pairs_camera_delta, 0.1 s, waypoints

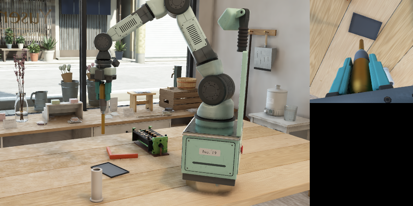R -210 -25 1627, -3 98 20, 95 9 -31, 30. Camera 623, 3 -98 -20

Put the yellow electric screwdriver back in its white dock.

position x=-15 y=+21 z=-134 rotation rx=+0.6 ry=-22.0 rz=-4.5 grip=-10
